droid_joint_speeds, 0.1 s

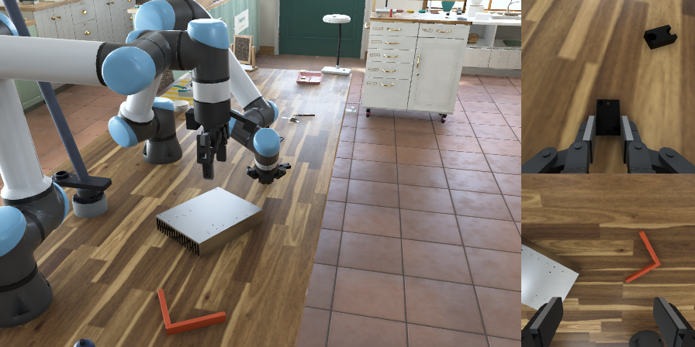R joints 5 -5 97 92 90 5, 502 -249 332, 1 -1 -100, 0 -100 1, 85. L joints 18 26 112 115 124 -52, 500 281 26, -14 62 -77, 97 23 0, 24. Camera 802 -1122 781, -20 87 -46, 97 22 0

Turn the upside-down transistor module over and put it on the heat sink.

[0.00, 0.00, 0.00, 0.00, 0.00, 0.00, 0.47, 0.00, 0.00, 0.00, 0.00, 0.00, 0.00, 0.83]
